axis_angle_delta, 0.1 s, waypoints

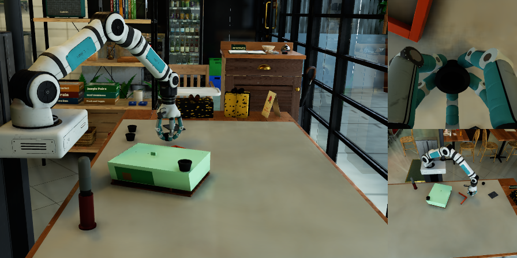R 437 526 44, 0 0 -100, -31 95 0, 35, tips 0 -26 146, 24 -8 146, 15 20 146, -15 20 145, -24 -8 145. Base. Camera 534 -1257 573, 1 96 -27, 100 0 2

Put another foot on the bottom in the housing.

position: 3.2 -8.9 3.7; rotation: -0.01 -1.00 -0.02 0.4; gripper: 2.0; thumb: 0.0 1.1 -0.5; index: -1.5 0.5 -0.8; middle: -0.9 -1.4 -0.7; ring: 0.9 -1.3 -0.7; little: 1.5 0.6 -0.7
base: 0.0 0.0 0.0
